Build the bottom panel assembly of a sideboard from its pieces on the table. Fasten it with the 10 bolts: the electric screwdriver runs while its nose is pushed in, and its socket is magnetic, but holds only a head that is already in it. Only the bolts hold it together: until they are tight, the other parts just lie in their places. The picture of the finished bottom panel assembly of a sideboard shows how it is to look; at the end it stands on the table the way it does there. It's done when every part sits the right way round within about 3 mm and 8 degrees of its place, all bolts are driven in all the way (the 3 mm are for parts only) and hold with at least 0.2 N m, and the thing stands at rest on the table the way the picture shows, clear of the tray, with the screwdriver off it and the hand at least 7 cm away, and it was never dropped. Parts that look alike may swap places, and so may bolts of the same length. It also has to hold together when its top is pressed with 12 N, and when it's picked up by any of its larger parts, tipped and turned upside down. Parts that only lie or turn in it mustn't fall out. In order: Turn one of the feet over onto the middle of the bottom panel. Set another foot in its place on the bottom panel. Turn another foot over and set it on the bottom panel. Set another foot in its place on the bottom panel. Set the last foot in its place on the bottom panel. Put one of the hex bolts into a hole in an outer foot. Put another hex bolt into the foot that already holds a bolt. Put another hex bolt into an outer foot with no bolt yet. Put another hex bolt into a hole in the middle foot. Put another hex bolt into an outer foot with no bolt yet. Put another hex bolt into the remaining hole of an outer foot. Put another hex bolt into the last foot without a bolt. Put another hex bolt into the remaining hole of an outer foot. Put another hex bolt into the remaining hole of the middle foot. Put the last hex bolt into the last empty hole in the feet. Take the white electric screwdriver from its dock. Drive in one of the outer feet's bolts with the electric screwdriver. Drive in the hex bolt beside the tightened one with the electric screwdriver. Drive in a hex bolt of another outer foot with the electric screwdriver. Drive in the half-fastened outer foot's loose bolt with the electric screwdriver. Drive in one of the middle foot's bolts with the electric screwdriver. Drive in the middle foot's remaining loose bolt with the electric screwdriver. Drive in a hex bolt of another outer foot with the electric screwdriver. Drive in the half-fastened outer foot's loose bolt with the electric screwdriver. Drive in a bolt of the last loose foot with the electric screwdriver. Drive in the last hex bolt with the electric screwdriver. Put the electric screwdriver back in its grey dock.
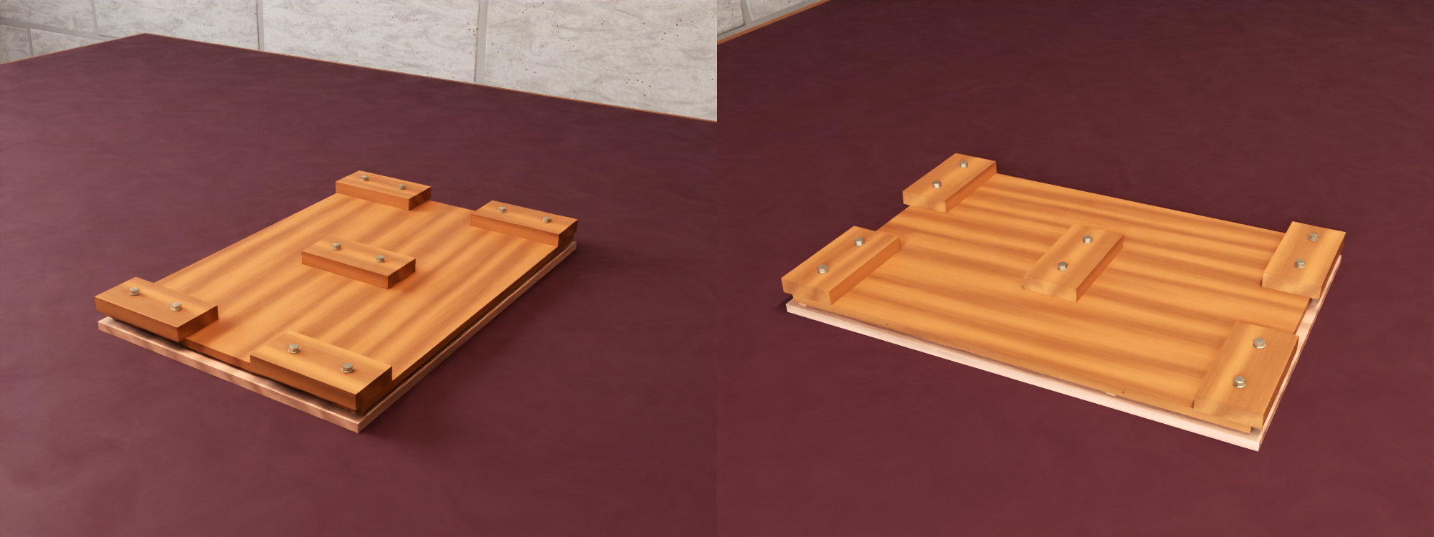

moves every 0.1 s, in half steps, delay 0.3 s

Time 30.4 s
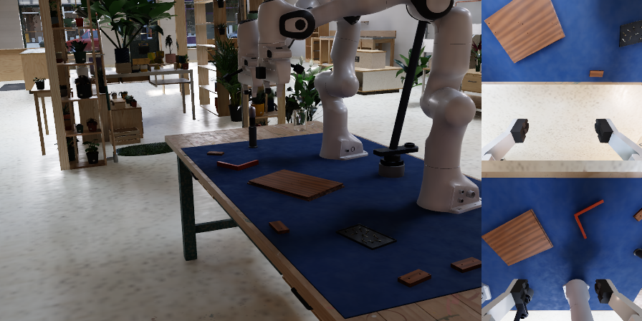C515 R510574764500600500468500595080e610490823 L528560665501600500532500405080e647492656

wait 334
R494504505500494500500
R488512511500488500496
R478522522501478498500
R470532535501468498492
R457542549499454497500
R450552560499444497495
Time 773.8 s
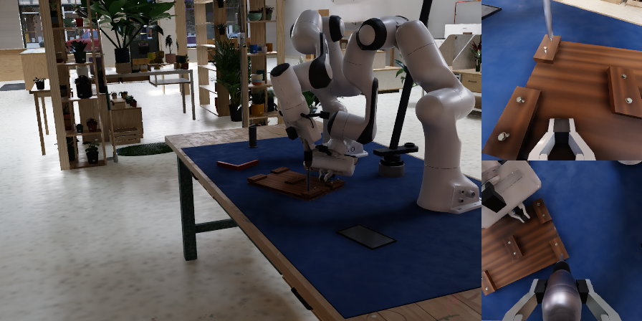C515 R560608678534593512533500406034e579513776 L576650714454558433417500556000e627515698

hold
hold
hold
hold
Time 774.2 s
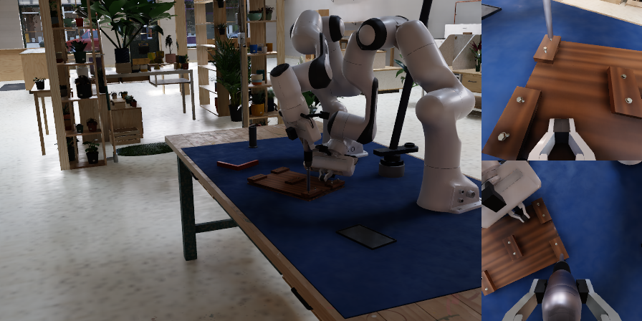C515 R559608678535593512533500406034e579513776 L576650714454558433417500556000e627515698

hold
hold
R500510500
hold
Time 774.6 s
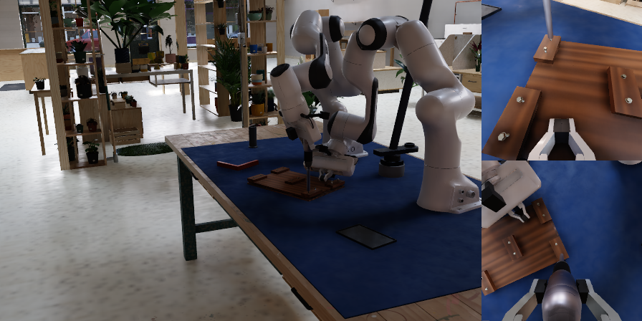C515 R559608678534593512533500406034e579513776 L576650714454558433417500556000e627515698

hold
hold
hold
hold
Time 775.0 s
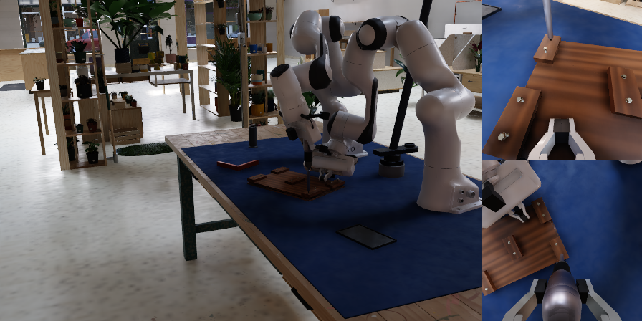C515 R560608678534593512533500406034e579513776 L576650714454558433417500556000e627515698

hold
hold
hold
hold
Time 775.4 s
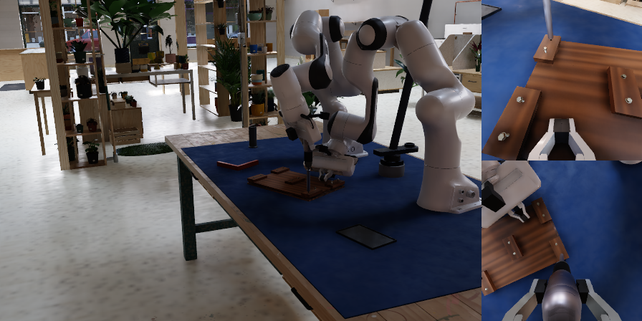C515 R560608678534593512533500406034e579513775 L576650714454558433417500556000e627515698

hold
hold
hold
hold
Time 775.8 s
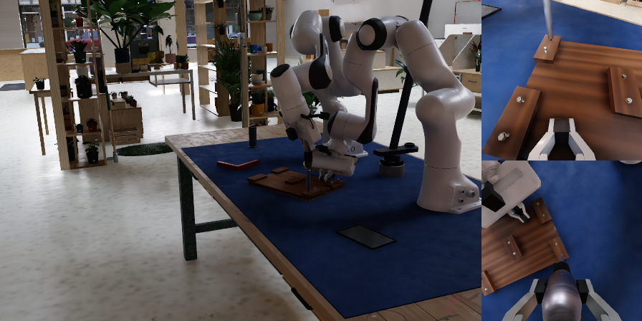C515 R560609678534593512533500406034e579513775 L576650714454558433417500556000e627515698

hold
hold
hold
hold
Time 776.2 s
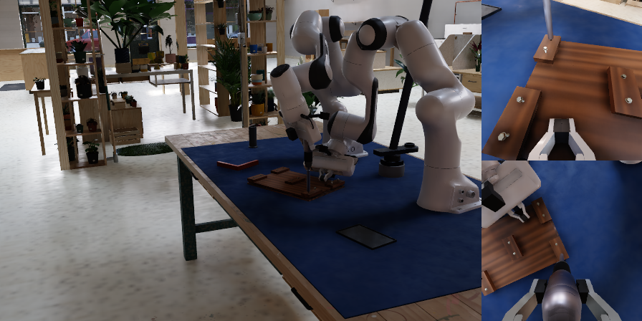C515 R560609678534593512533500406034e579513775 L576650714454558433417500556000e627515698

hold
hold
hold
hold
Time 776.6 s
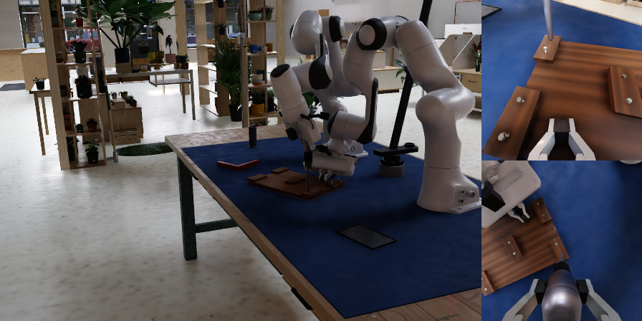C515 R560609678534593512533500406034e579513775 L576650714454558433417500556000e627515698

hold
hold
hold
hold
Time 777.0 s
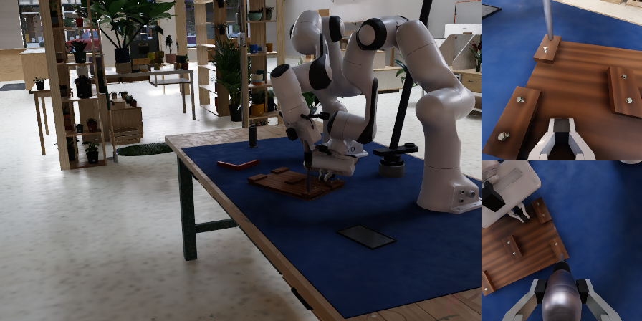C515 R560609678534593512533500406034e579513775 L576650714454558433417500556000e627515698

R499508502
hold
hold
hold
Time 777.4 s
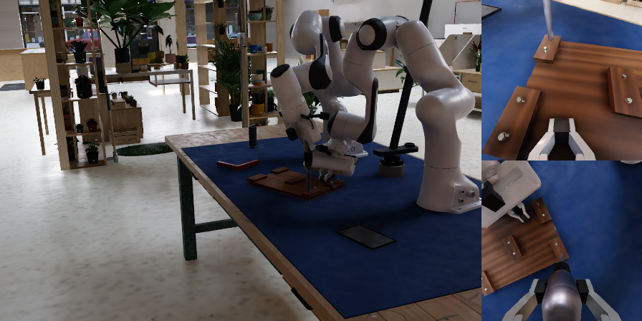C515 R560609678534593512533500406034e579513775 L576650714454558433417500556000e627515698

hold
hold
hold
hold
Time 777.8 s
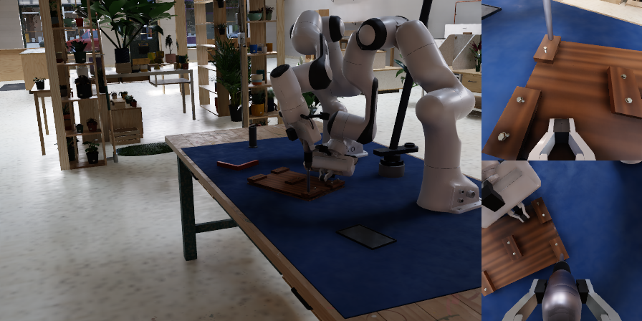C515 R559609678534593512533500406034e579513776 L576650714454558433417500556000e627515698

hold
hold
R500508500
hold
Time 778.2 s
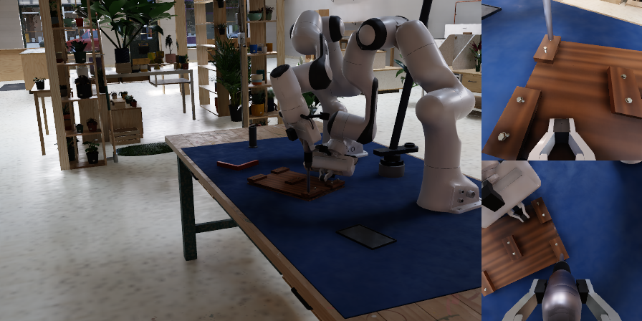C515 R559609678534593512533500406034e579513776 L576650714454558433417500556000e627515698

hold
hold
hold
hold
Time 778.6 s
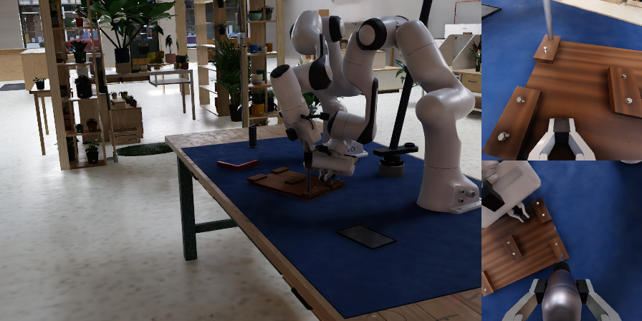C515 R560609678534593512533500406034e579513776 L576650714454558433417500556000e627515698

R500508500
hold
hold
hold
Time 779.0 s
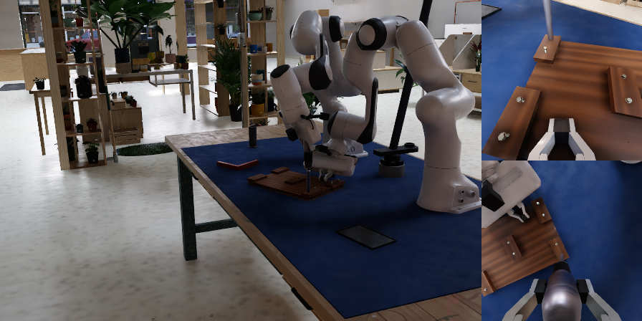C515 R560609678534593512533500406034e579513776 L576650714454558433417500556000e627515698

hold
hold
hold
hold
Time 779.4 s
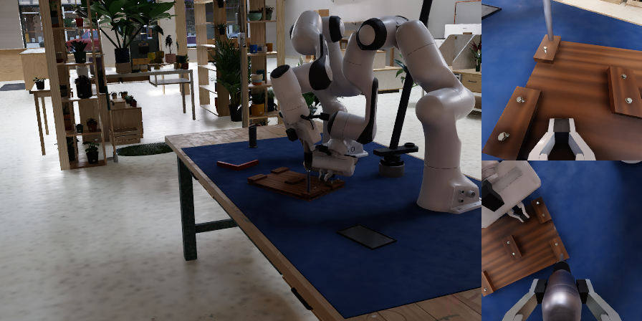C515 R560609678534593512533500406034e579513775 L576650714454558433417500556000e627515698

hold
hold
hold
hold
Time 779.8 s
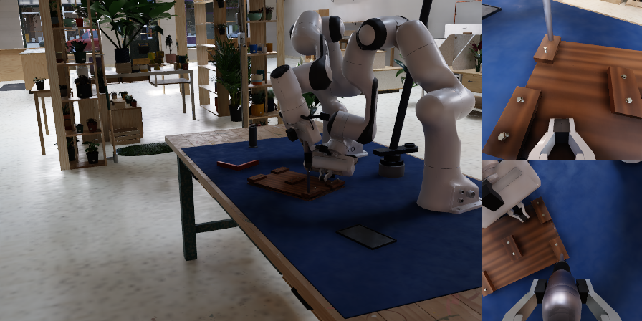C515 R560609678534593512533500406034e579513775 L576650714454558433417500556000e627515698

hold
R497508501
hold
hold
